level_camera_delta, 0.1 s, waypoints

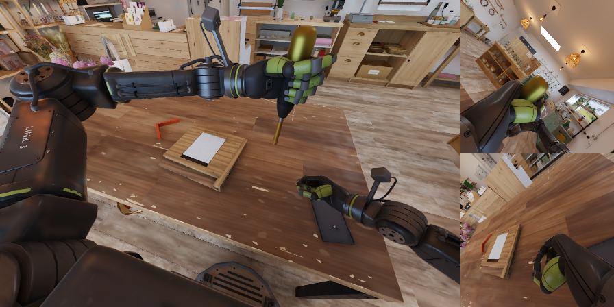R 201 422 256, -90 36 23, 37 36 86, 0, tips 18 40 106, 19 52 107, 7 45 63, -10 43 56, -22 41 51. L 139 93 229, 49 -8 -87, -86 15 -49, 0, tips 36 -65 102, 20 -35 72, 6 -34 72, -9 -29 68, -21 -28 67. Base. Head 17 47. Camera 545, 0 73 68, 100 0 0

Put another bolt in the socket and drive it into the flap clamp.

R466483510516480522500t501504498i501496498m500500501r500500500l500500500 L500500501502499499501t497494497i502492482m500489483r499485486l499489480 B500499500 E496500
